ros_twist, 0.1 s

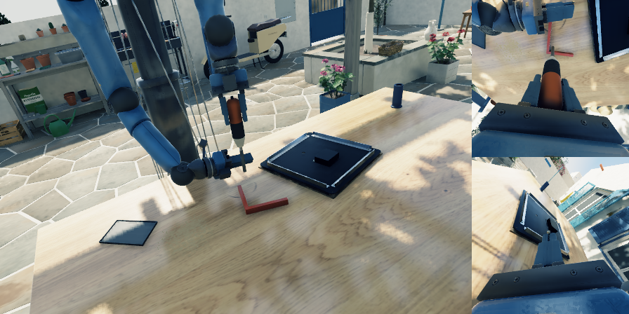R 420 102 854, 12 99 -12, 50 4 87, 2. L 512 40 1046, 22 -9 -97, 38 92 0, 38. Base. Camera 1183 -272 1342, -80 35 -49, 47 87 -16

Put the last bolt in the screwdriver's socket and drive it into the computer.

right_twist: {linear: {x: 0.069, y: -0.069, z: 0.003}, angular: {x: 0.47, y: 0.99, z: -0.68}}
right_gripper: {position: 0.003}
left_twist: {linear: {x: 0.000, y: 0.000, z: 0.000}, angular: {x: 0.00, y: 0.00, z: 0.00}}
left_gripper: {position: 0.029}
cmd_vel: {linear: {x: 0.000, y: 0.000}, angular: {z: 0.00}}
